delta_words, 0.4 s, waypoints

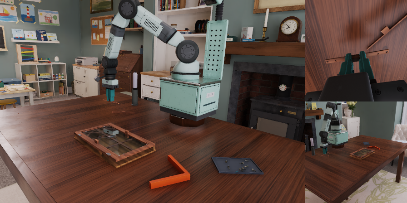R -250 316 1276, 0 100 0, 81 -1 -59, 17. Camera 395, 1 25 97, 100 -3 0

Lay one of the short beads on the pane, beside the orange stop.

R right 16 up 3 near 149 ccw 23 close 17
